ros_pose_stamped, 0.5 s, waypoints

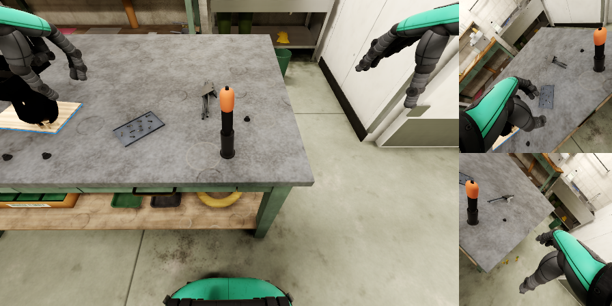R 469 -290 282, 0 0 -100, 97 26 0, 96, tips 15 -12 123, 21 106 124, 4 106 125, -13 107 122, -28 104 102. L 470 289 284, 0 0 -100, -97 26 0, 46, tips 15 -16 124, 24 -77 125, 6 -77 125, -10 -40 66, -21 -39 59. Base. Camera 156 -1 483, 60 -1 -80, -1 -100 0
right_pose: {position: {x: 0.4688, y: -0.2901, z: 0.2821}, orientation: {x: -0.609, y: -0.793, z: 0.000, w: 0.001}}
right_gripper: {position: 0.0960}
right_thumb: {thumb_x: 0.0150, thumb_y: -0.0120, thumb_z: 0.1231}
right_index: {index_x: 0.0211, index_y: 0.1057, index_z: 0.1242}
right_middle: {middle_x: 0.0040, middle_y: 0.1063, middle_z: 0.1253}
right_ring: {ring_x: -0.0125, ring_y: 0.1068, ring_z: 0.1216}
right_little: {little_x: -0.0282, little_y: 0.1044, little_z: 0.1022}
left_pose: {position: {x: 0.4698, y: 0.2894, z: 0.2836}, orientation: {x: -0.609, y: 0.793, z: -0.001, w: 0.000}}
left_gripper: {position: 0.0461}
left_thumb: {thumb_x: 0.0152, thumb_y: -0.0162, thumb_z: 0.1244}
left_index: {index_x: 0.0238, index_y: -0.0774, index_z: 0.1251}
left_middle: {middle_x: 0.0064, middle_y: -0.0772, middle_z: 0.1255}
left_ring: {ring_x: -0.0099, ring_y: -0.0401, ring_z: 0.0658}
left_little: {little_x: -0.0213, little_y: -0.0393, little_z: 0.0594}
base: {forward: 0.0000, left: 0.0000, turn_left: 0.000}

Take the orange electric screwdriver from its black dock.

right_pose: {position: {x: 0.4689, y: -0.2901, z: 0.2821}, orientation: {x: -0.609, y: -0.793, z: 0.000, w: 0.001}}
right_thumb: {thumb_x: 0.0149, thumb_y: -0.0119, thumb_z: 0.1231}
right_index: {index_x: 0.0211, index_y: 0.1056, index_z: 0.1243}
right_middle: {middle_x: 0.0039, middle_y: 0.1062, middle_z: 0.1253}
right_ring: {ring_x: -0.0126, ring_y: 0.1067, ring_z: 0.1216}
right_little: {little_x: -0.0282, little_y: 0.1043, little_z: 0.1022}
left_pose: {position: {x: 0.4698, y: 0.2895, z: 0.2836}, orientation: {x: -0.609, y: 0.793, z: -0.001, w: 0.000}}
left_gripper: {position: 0.0935}
left_thumb: {thumb_x: 0.0151, thumb_y: 0.0098, thumb_z: 0.1238}
left_index: {index_x: 0.0207, index_y: -0.1019, index_z: 0.1256}
left_middle: {middle_x: 0.0042, middle_y: -0.1026, middle_z: 0.1268}
left_ring: {ring_x: -0.0128, ring_y: -0.0816, ring_z: 0.1231}
left_little: {little_x: -0.0240, little_y: -0.0653, little_z: 0.1070}
